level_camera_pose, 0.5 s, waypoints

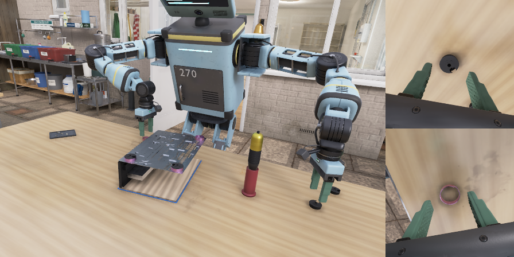R -202 437 1110, 0 100 -1, -43 0 -90, 58. L 415 426 646, 1 100 0, 7 0 100, 58. Base. Camera 480, 2 35 94, 100 -5 0
R450609527500600499457500410058 L604606411501600500507500600058 B500500500

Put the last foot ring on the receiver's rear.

R449617528500600500457500410058
